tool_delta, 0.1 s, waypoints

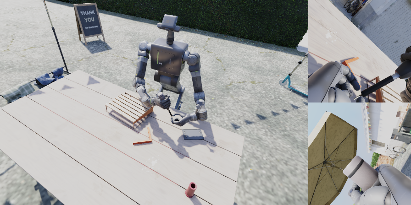R 150 635 815, 86 -51 6, 0 -11 -99, 0, tips 36 63 103, 20 35 71, 5 34 71, -9 29 67, -21 28 66. L 167 821 818, -87 13 48, 45 -22 87, 5, tips 17 -33 106, 18 -62 107, 7 -44 72, -10 -42 63, -21 -40 57. Base. Camera 948, 3 65 76, 100 -5 0

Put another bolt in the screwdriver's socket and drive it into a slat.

R503498499500499500500t498503498i502511485m500510486r498514485l499510480 L498501485500499499501i500499500m500500501r500501502l500500502 B500499499
